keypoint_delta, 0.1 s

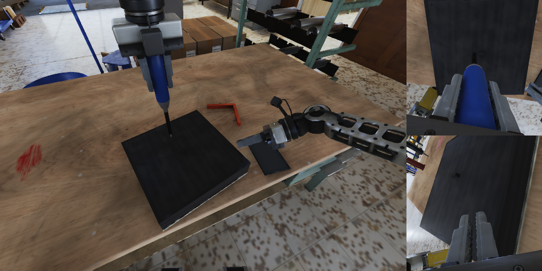R 118 408 333, -88 48 0, 32 59 74, 7. L -96 203 336, 0 100 0, 94 0 35, 31. Base. Head -1 48. Camera 1274, 0 75 67, 100 0 0

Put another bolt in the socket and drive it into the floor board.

R504492510511521504525532498 L452498510471501489529501511 B500500500
